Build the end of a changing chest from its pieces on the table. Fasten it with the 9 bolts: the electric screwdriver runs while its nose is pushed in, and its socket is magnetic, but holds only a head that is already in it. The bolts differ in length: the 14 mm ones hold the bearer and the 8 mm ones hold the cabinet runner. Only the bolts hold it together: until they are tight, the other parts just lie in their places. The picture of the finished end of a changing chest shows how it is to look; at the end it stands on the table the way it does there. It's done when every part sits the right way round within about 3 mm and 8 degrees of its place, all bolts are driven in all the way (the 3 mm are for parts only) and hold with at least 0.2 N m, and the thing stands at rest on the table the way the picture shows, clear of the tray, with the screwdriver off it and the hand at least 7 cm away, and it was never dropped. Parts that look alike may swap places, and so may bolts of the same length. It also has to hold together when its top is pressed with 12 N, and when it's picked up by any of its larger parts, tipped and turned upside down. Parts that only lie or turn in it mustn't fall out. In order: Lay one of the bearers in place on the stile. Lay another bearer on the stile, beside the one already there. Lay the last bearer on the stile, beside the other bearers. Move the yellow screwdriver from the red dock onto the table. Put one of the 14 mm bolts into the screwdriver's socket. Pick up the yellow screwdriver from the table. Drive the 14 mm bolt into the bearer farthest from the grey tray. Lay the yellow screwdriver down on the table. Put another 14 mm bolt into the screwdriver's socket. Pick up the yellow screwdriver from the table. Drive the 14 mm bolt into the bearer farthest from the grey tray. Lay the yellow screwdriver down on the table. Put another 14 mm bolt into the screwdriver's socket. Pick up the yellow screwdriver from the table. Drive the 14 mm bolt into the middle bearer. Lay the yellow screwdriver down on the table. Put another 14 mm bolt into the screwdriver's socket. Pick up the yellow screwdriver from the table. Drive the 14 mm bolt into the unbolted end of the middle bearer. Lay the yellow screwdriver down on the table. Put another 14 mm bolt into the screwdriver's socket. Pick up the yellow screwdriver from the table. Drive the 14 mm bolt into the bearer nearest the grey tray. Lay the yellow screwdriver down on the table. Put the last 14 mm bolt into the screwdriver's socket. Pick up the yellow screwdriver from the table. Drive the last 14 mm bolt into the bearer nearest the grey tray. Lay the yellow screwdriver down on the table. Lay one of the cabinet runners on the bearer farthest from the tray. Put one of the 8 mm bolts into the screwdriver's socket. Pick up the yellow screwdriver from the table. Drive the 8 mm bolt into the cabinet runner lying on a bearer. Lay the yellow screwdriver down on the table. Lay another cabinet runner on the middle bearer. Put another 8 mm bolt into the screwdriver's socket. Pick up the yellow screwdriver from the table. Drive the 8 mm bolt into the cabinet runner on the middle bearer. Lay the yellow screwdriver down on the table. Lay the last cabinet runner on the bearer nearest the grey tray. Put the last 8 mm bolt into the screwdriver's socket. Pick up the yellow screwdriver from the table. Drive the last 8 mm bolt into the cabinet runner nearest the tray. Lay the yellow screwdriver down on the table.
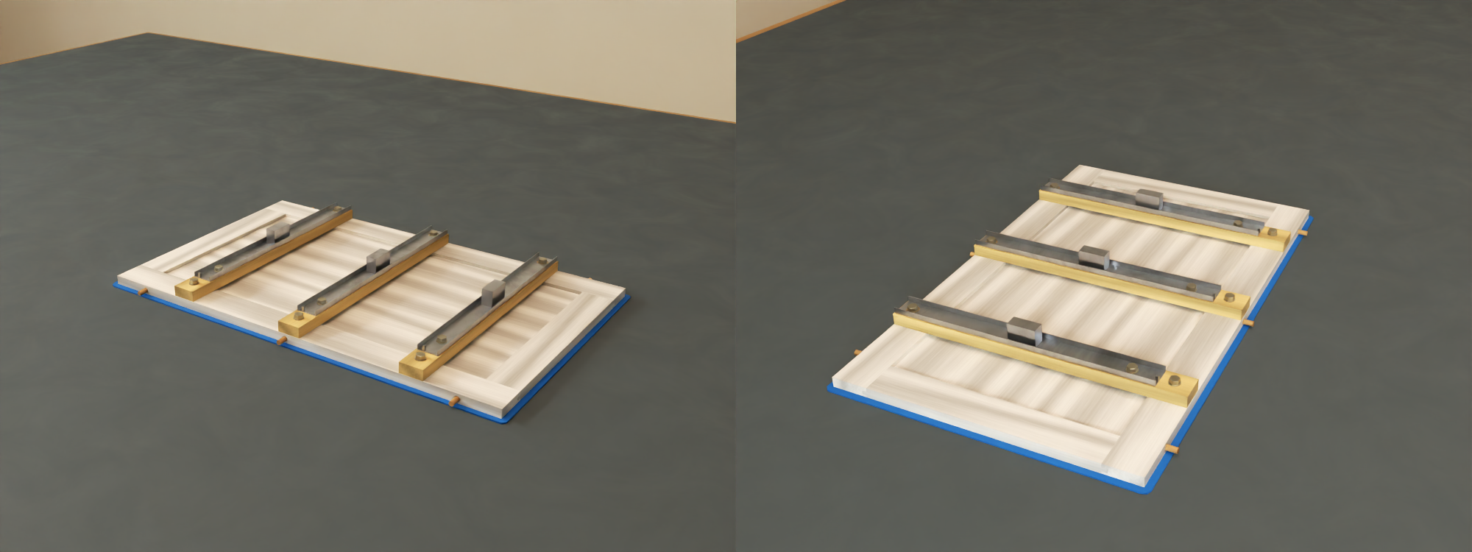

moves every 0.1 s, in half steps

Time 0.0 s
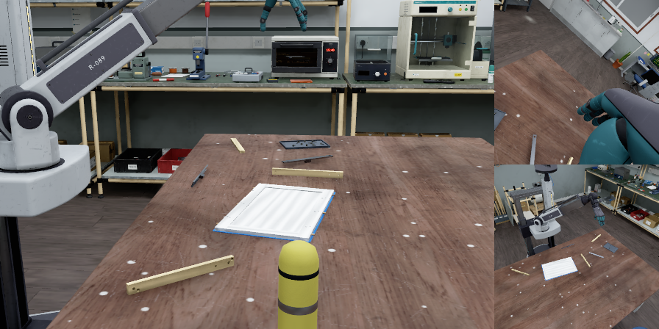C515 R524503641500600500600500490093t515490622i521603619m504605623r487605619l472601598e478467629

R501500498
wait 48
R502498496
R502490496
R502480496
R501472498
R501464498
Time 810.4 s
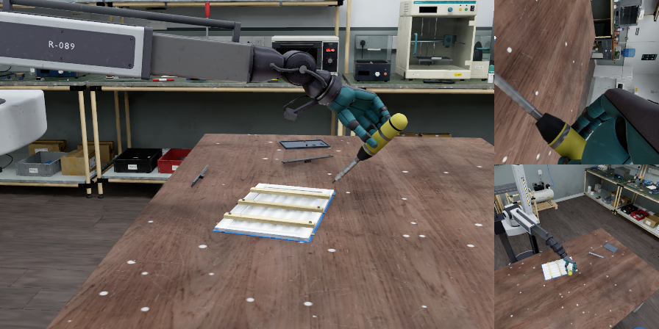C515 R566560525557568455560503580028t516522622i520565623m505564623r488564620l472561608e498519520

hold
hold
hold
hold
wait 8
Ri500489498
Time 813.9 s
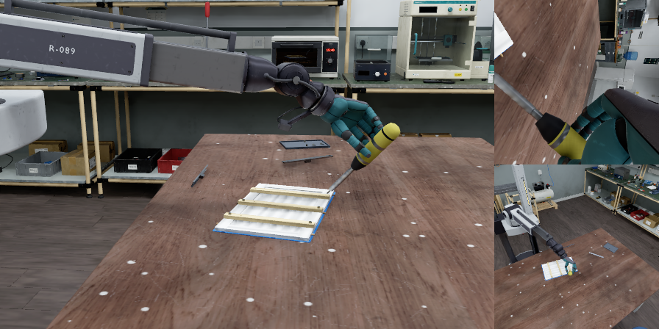C515 R563565527559566453558505581028t516522622i521565623m504564623r488564620l472561608e495524521

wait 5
R498500499
R496502500
R495502502
R497500501
R501500498
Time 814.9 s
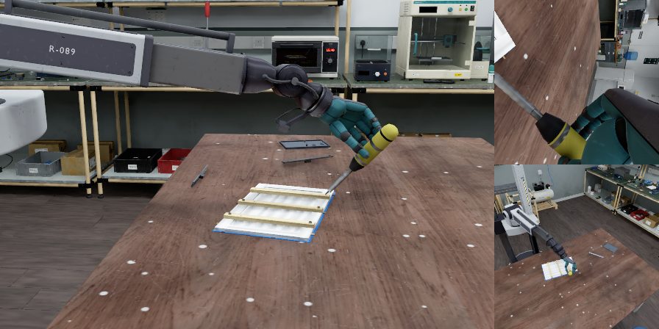C515 R562566527559566454558505581028t516522622i521565623m504564623r488564620l472561608e494525522

R503500499
hold
R500500500
hold
hold
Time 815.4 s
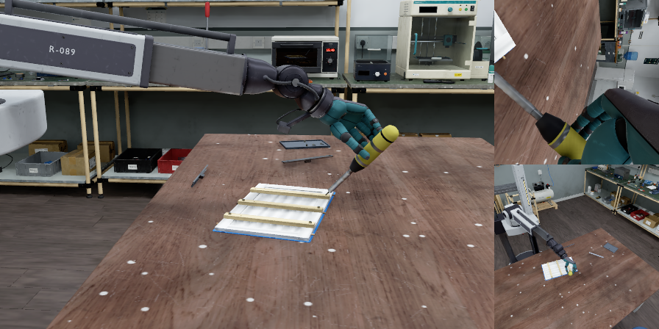C515 R562567527559566453558505581028t516522622i521565623m504564623r488564620l472561608e495525522

R499498497
R497498496
hold
R499500497
hold
R501498498
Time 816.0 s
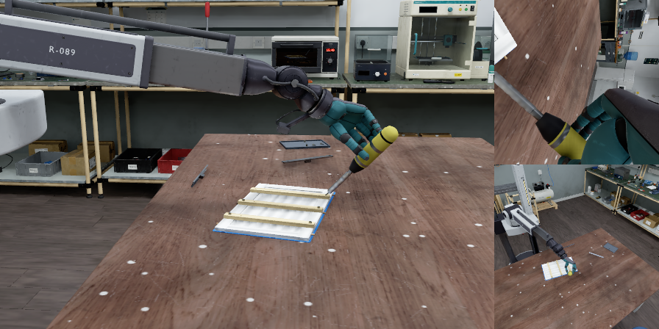C515 R562567527559566454558505581028t516522622i521565623m504564623r488564620l472561608e494525522

hold
hold
hold
hold
hold
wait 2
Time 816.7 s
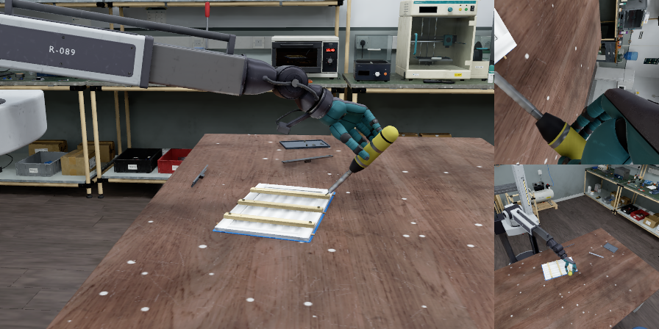C515 R562567527559566454558505581028t516522622i521565623m504564623r488564620l472561608e494525522

Rm500489495
hold
Rt500527491
hold
hold
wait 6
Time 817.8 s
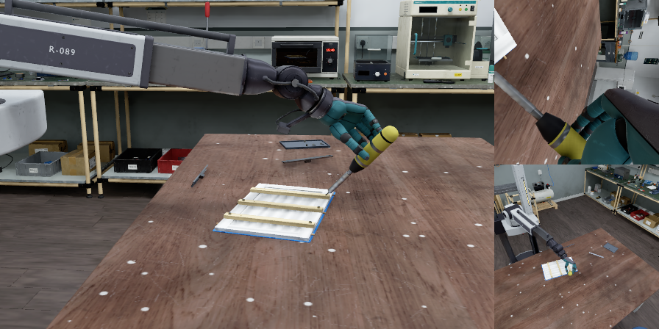C515 R562567527559566454558505581028t516522622i521565623m504564623r488564620l472561608e494525522

R497496501497500496500
R491492504494500490500
R484488510490498484500
R479484514487498482500
R477484515485500481500
